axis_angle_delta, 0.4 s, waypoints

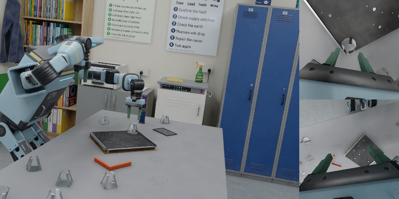R 366 -228 353, 1 0 -100, 0 100 0, 110. L 628 21 130, 0 0 -100, -99 13 0, 58. Base. Camera 1036 -1911 649, -16 97 -20, 98 18 11

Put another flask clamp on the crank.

right position: 0.0 0.0 0.0
left position: 0.1 0.0 0.0
base: 0.2 -3.6 1.8
